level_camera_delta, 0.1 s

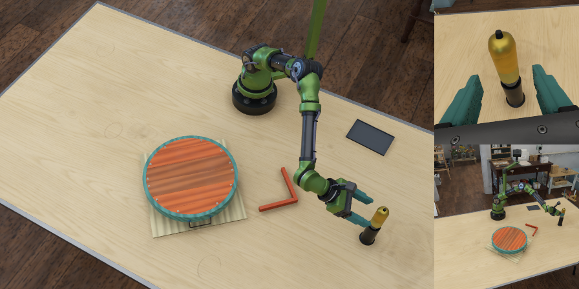R 423 1304 653, 84 50 -22, -26 0 -97, 66. Camera 1468, 0 83 56, 100 1 0

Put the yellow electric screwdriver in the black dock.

done
